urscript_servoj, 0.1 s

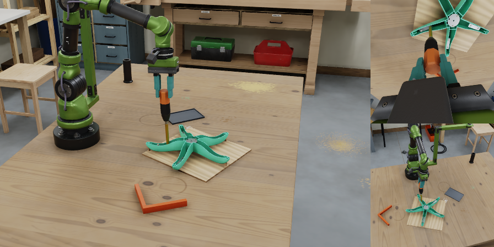R joints 3 3 5 107 -32 81 -111, 355 -17 229, 4 -14 -99, 100 6 4, 31. Camera 788 -1380 809, -23 87 -44, 97 25 -1
servoj([0.0490, 0.0549, 0.0930, 1.8627, -0.5624, 1.4106, -1.9326])
rq_move(170)

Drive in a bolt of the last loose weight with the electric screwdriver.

servoj([0.0331, 0.0907, 0.1026, 1.8163, -0.6062, 1.4684, -1.9280])
rq_move(197)
